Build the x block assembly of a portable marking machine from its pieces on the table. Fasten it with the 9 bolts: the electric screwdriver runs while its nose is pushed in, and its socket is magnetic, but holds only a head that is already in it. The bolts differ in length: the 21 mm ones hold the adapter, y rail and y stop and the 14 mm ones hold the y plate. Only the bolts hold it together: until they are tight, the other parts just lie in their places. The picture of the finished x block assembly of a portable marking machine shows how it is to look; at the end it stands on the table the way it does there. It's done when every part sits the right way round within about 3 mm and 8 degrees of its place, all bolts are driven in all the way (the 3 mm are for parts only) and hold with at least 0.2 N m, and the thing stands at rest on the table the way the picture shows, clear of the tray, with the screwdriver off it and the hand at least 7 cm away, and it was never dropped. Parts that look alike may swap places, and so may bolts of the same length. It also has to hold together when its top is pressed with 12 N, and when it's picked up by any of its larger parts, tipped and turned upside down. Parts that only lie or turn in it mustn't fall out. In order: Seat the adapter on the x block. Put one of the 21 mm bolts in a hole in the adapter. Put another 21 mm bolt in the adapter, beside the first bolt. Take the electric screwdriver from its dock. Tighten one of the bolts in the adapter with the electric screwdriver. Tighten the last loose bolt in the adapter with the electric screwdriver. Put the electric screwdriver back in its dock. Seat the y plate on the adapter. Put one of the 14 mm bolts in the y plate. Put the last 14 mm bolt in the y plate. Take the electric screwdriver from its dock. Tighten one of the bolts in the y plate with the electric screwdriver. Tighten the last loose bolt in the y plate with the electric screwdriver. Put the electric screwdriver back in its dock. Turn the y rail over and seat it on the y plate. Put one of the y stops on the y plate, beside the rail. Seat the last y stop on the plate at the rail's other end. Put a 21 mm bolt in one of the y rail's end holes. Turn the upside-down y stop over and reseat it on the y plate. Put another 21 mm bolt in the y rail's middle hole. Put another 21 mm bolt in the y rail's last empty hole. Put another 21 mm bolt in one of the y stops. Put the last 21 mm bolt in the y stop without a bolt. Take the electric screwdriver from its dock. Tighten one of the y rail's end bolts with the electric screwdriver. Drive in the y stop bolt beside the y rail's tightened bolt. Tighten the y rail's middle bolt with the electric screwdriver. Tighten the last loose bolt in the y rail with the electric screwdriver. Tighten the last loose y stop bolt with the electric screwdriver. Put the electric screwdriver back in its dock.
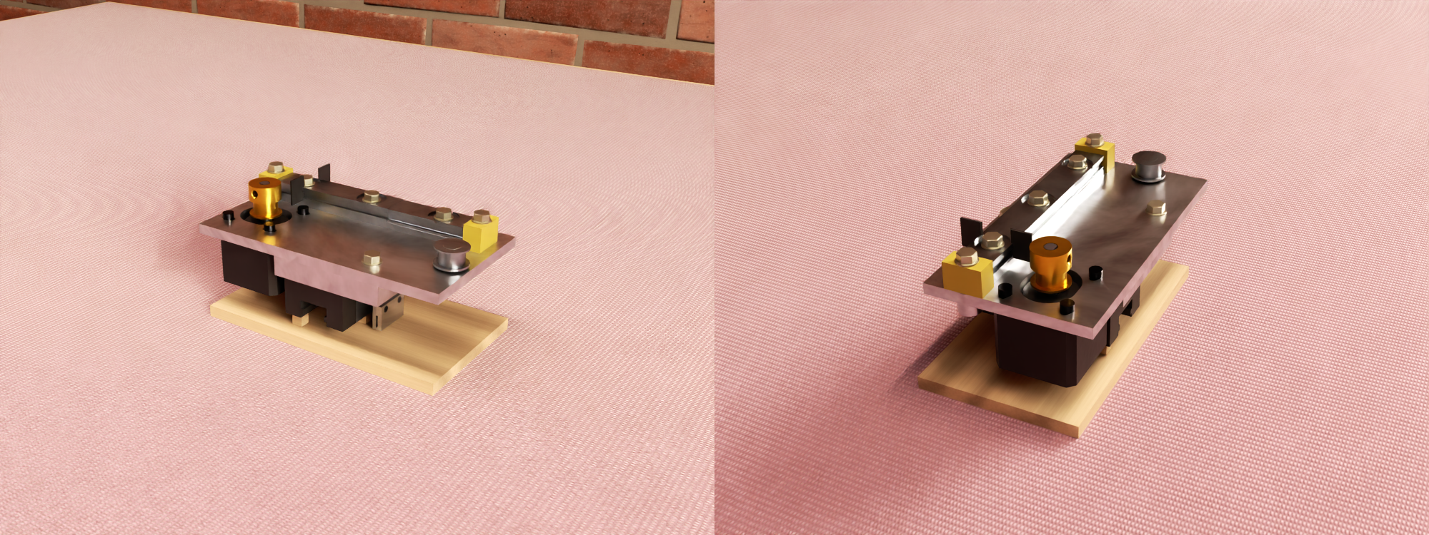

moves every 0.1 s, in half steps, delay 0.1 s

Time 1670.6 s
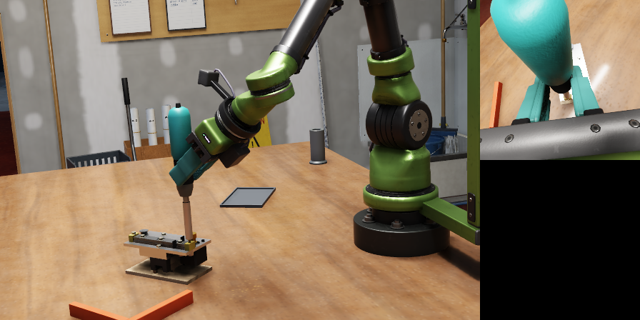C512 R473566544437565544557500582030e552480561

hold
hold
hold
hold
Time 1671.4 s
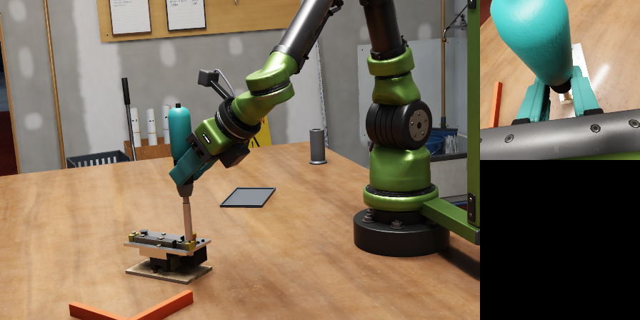C512 R473566544437565543557500582030e552480561

hold
hold
hold
hold
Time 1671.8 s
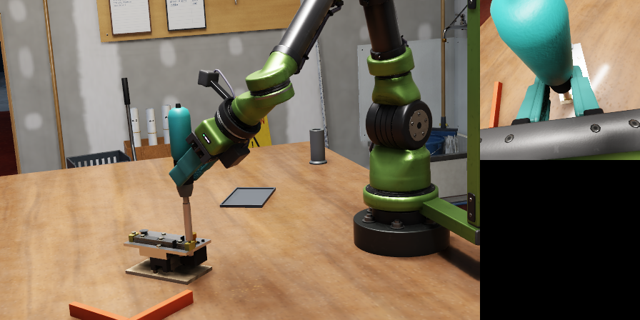C512 R472566544437565543557500582030e552480561

hold
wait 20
R503506501
R503508501
R503510501
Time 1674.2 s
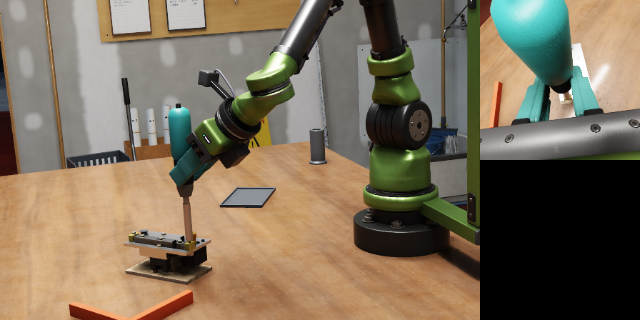C512 R473566544437564544557500582030e552480561

hold
R503508501
R503508501
R503510501
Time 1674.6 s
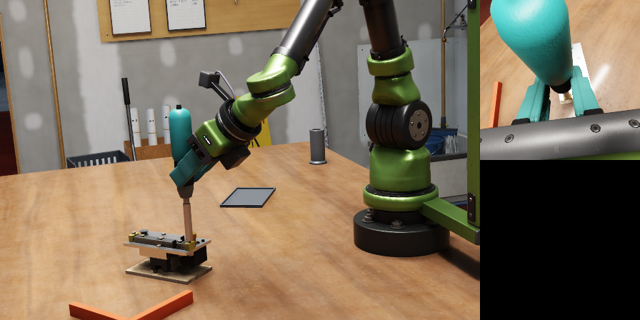C512 R473566544437564544557500582030e552480561

hold
hold
R503510501
hold
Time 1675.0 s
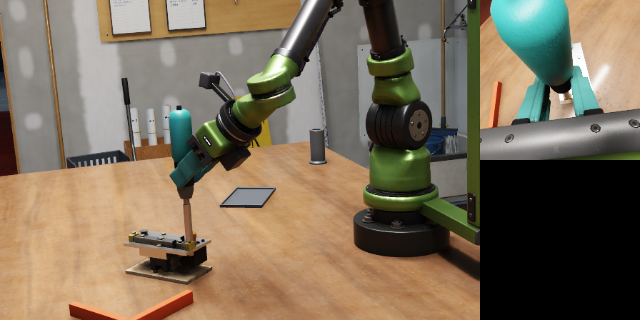C512 R473567544437564544557500582030e552480561

hold
R503510501
hold
hold
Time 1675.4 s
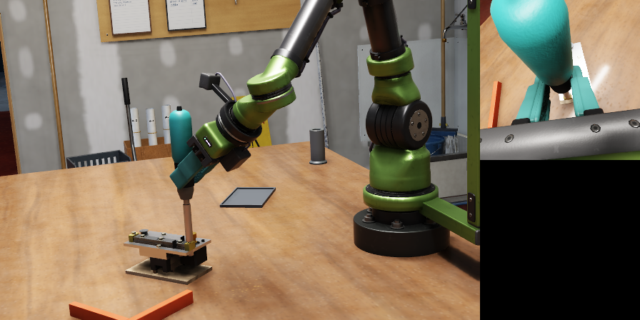C512 R473567544437564544557500582030e551480561

R501510502
hold
R503510503
R503510503
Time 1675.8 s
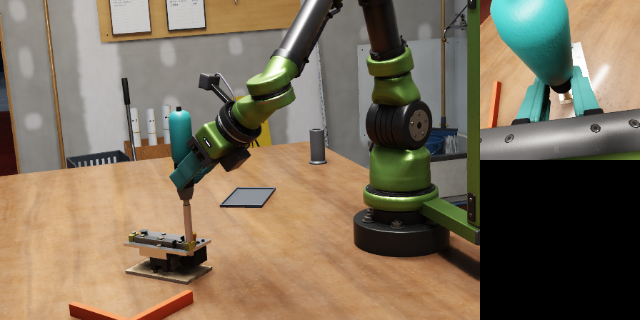C512 R473567544437564544557500582030e551481561

hold
R501510502
hold
R503512501
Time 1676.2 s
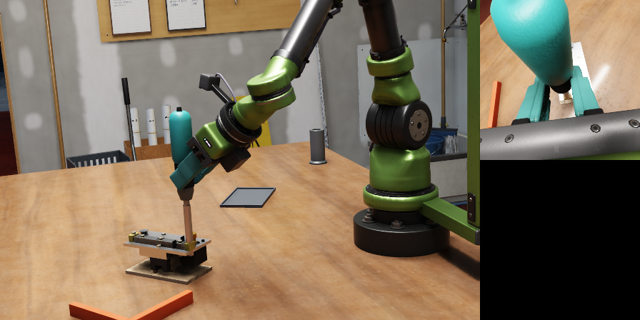C512 R473567544437564544557500582030e551481561

hold
R503510501
hold
hold
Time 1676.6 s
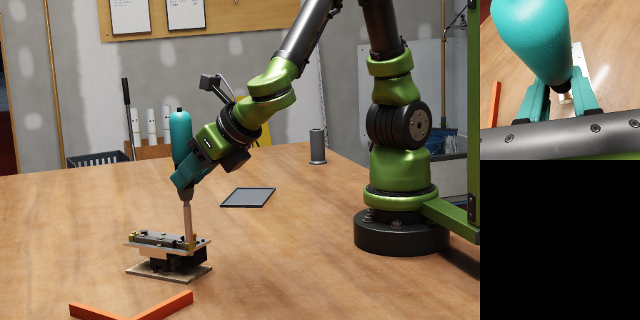C512 R473568544437564544557500582030e551481560

hold
R503510503
hold
R503512501
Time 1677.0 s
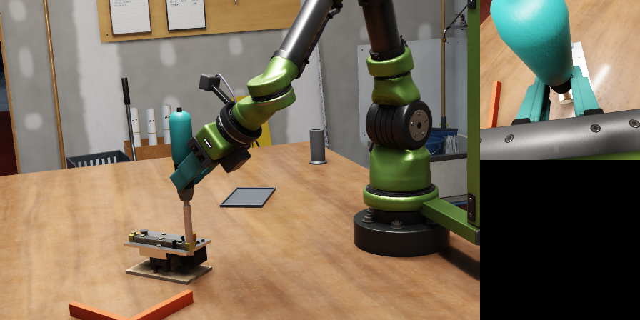C512 R473568544437564544557500582030e551481560

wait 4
R503510501
hold
hold
hold
R503512501
hold
hold
hold
R501510504
hold
